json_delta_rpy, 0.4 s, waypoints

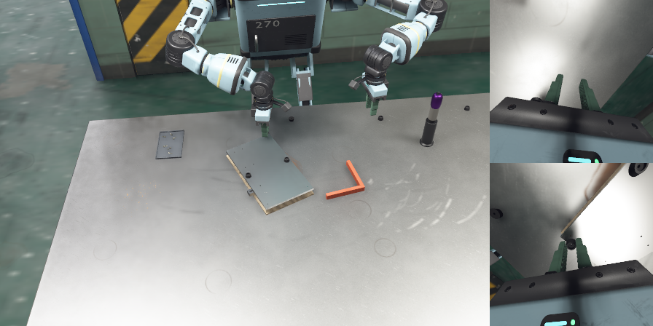R 495 -88 62, 0 0 -100, 99 -17 0, 18. L 480 289 122, 0 0 -100, -98 -17 0, 32. Base. Camera 1868 -92 1287, -70 -4 -71, 2 100 -8

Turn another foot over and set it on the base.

{"right": {"position": {"x": 0.9, "y": 7.6, "z": -7.5}, "grip": 0.14}, "left": {"position": {"x": 0.0, "y": 0.1, "z": -0.1}}, "base": {"forward": 0.1, "left": -0.2, "turn_left": 0.0}}
